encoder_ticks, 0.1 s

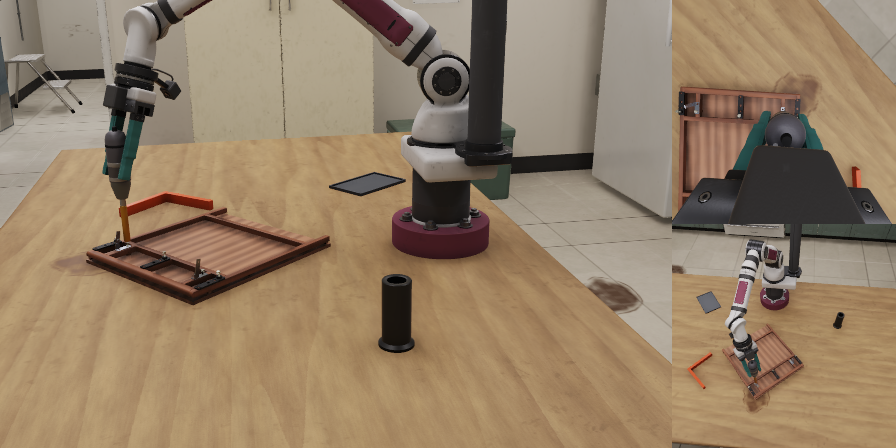R joints 9 43 75 4 59 -75, 546 -23 918, 27 21 -94, 64 -77 1, 35. Camera 360 1285 1254, -13 -94 -33, -99 14 -2
2150,2532,2905,2093,2714,1190,35

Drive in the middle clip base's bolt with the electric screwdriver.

2151,2533,2906,2094,2712,1189,1
